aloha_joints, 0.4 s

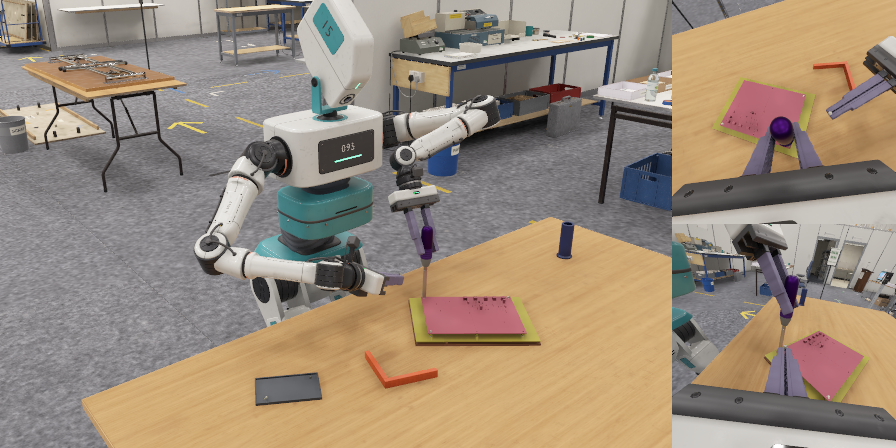R joints 41 50 -52 95 -54 63 -78, 433 -76 132, -8 92 -38, 100 9 0, 2. L joints 109 28 -108 133 -120 73 -82, 424 44 180, 55 -15 -82, -26 -97 1, 32. Torso joints 332. Base. Camera 1537 -1152 925, -72 57 -38, 63 78 -2
[1.895, 0.483, -1.884, 2.319, -2.096, 1.280, -1.437, 0.25, 0.708, 0.873, -0.899, 1.655, -0.951, 1.093, -1.369, 0.01, 0.332, 0.000, 0.000, 0.000]

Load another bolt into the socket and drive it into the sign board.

[1.896, 0.475, -1.882, 2.325, -2.098, 1.290, -1.426, 0.00, 0.708, 0.874, -0.899, 1.655, -0.951, 1.093, -1.369, 0.00, 0.332, 0.000, 0.000, 0.000]
